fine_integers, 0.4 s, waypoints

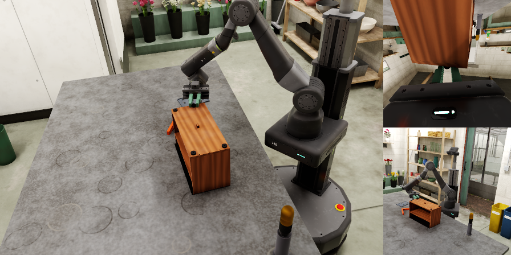R 415 -312 192, 78 62 -1, -62 78 -1, 18. Base. Camera 1167 478 867, -55 -60 -59, -69 72 -8
41465,-31196,19187,-5302,15114,5166,1753,0,0,0

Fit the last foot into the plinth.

41472,-31111,19178,-5298,15133,5168,3253,-6,-4,2
